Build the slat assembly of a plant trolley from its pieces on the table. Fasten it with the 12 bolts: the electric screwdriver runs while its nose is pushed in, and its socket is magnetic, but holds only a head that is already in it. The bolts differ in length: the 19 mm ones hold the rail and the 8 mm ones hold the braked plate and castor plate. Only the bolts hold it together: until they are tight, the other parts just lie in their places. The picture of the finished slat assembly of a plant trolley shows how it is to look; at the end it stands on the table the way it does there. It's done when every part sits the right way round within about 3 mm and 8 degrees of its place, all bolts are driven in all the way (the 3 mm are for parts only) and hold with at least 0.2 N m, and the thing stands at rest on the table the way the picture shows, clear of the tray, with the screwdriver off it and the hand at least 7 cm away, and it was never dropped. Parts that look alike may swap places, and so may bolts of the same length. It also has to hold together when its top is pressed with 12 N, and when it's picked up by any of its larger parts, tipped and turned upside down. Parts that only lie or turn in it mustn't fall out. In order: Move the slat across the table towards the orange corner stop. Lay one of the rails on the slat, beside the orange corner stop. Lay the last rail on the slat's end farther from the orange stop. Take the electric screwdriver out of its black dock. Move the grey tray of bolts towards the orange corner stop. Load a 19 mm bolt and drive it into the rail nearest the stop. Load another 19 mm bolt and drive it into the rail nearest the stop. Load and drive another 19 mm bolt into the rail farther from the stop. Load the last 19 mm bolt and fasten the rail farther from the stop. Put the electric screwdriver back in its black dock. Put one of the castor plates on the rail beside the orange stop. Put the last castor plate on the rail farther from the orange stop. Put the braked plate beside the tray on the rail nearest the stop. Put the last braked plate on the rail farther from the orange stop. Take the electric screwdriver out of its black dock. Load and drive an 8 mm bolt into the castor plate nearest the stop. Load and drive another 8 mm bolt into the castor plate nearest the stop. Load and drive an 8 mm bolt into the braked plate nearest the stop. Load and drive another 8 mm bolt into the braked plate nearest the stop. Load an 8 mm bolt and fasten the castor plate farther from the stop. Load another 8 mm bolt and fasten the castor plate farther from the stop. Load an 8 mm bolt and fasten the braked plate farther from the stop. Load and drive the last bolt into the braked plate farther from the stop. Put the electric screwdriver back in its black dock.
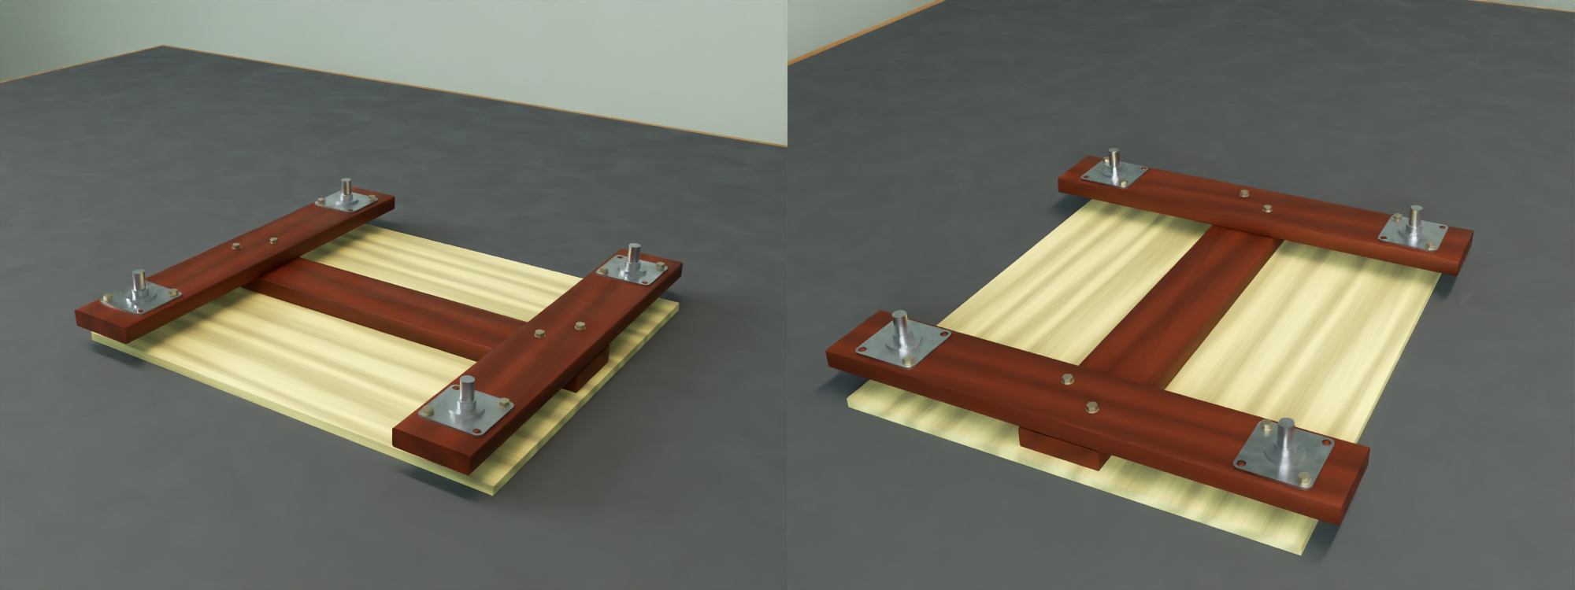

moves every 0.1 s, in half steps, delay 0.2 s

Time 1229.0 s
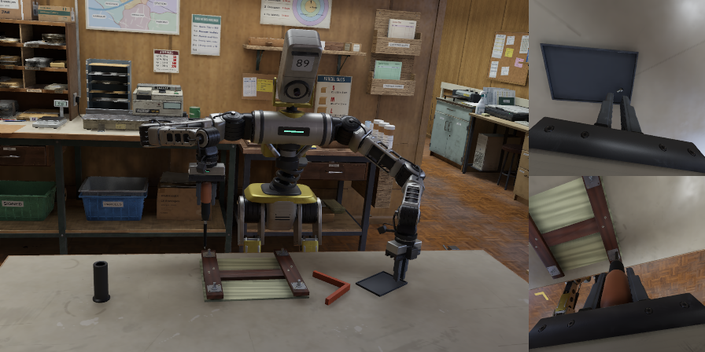C516 R461633626501600501401501487034e408590675 L620682612500600500585500553014e639615680

hold
L500500500
hold
hold
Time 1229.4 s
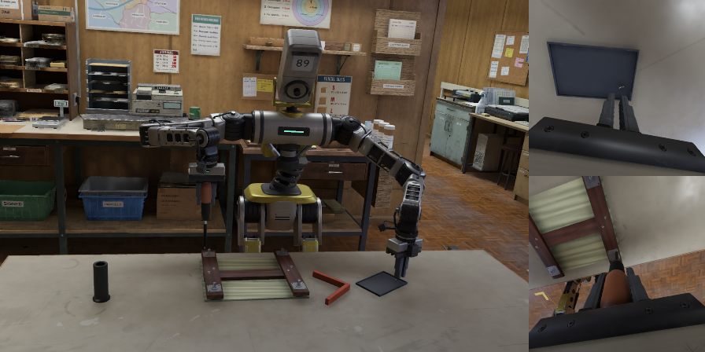C516 R461633626501600501401501487034e408590674 L620680611500600500585500553010e639615680

hold
hold
hold
hold
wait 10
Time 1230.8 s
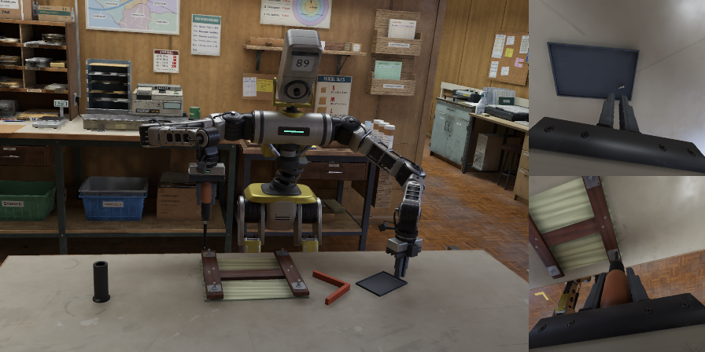C516 R461633626501600501401501487034e408590675 L620680611500600500585500553010e639615680

hold
hold
hold
hold
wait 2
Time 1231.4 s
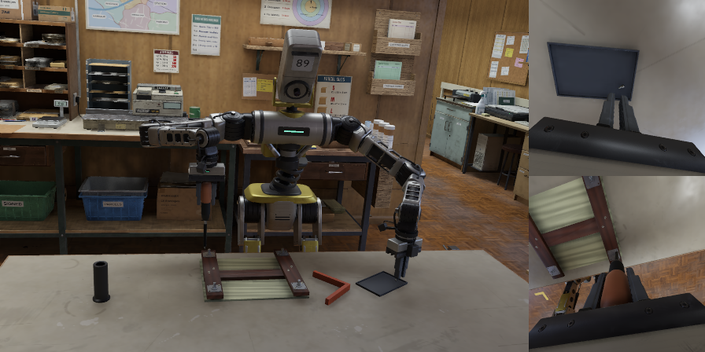C516 R461633626501600501401501487034e408590674 L620680611500600500585500553010e639615680

hold
hold
hold
hold
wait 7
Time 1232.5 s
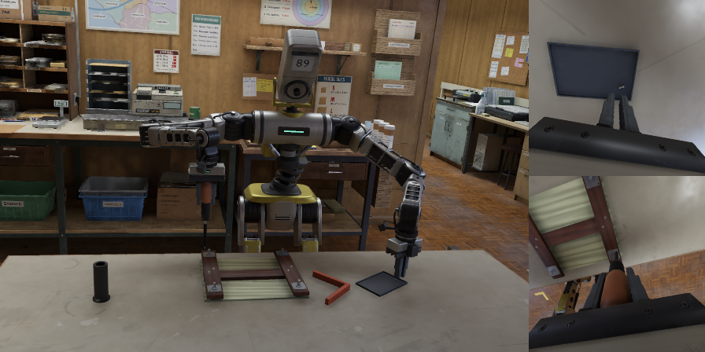C516 R461633626501600501401501487034e408590675 L620680611500600500585500553010e639615680

hold
hold
hold
hold
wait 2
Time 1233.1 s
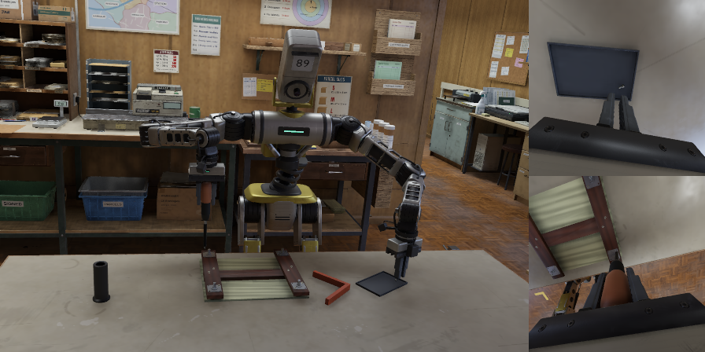C516 R461633626501600501401501487034e408590674 L620680611500600500585500553010e639615680

hold
hold
hold
hold
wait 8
